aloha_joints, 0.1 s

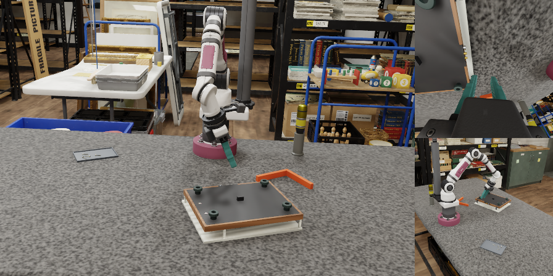R joints 4 37 100 2 73 39, 356 58 110, -24 35 -91, -95 -26 15, 28. Camera 1596 27 608, -94 -3 -33, -5 100 4
[0.068, 0.640, 1.744, 0.042, 1.275, 0.676, 0.35]

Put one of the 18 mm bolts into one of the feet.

[0.139, 0.582, 1.824, 0.026, 1.238, 0.798, 0.29]
